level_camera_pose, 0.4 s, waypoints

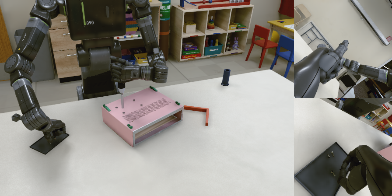R -414 777 915, 0 100 1, 23 -1 97, 0, tips 18 39 107, 19 51 108, 6 43 70, -10 40 63, -21 40 57. L -159 464 1042, -87 -9 48, 46 13 88, 0, tips 66 -95 80, 21 -42 77, 5 -34 70, -11 -32 68, -29 -46 76. Base. Camera 792, 0 52 85, 100 0 0
R396694479500600501523499597000t500500500i500500500m500500500r500500500l500500500 L460616510413491548546513588000t500500500i500500500m500500500r500500500l500500500 B500500500

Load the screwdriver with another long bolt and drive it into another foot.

Rt500501500i500498498 L456611510413490547548501588000t498499500i500499497m500498495r500499496l500500499
